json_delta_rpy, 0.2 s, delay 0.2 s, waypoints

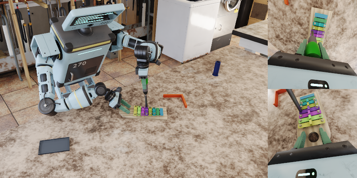R 528 40 27, 51 59 -63, 76 -65 0, 48. L 565 129 182, 6 10 -99, 71 -70 -3, 38. Base. Camera 1486 -697 915, -66 54 -53, 62 79 3

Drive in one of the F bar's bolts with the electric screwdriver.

{"right": {"position": {"x": -0.1, "y": 0.0, "z": -5.8}, "rotation": {"roll": -0.9, "pitch": 0.6, "yaw": -0.1}}, "left": {"position": {"x": 9.6, "y": 15.4, "z": -2.6}, "rotation": {"roll": -5.3, "pitch": 3.1, "yaw": -0.4}, "grip": 0.25}, "base": {"forward": 0.0, "left": -0.2, "turn_left": 0.0}}
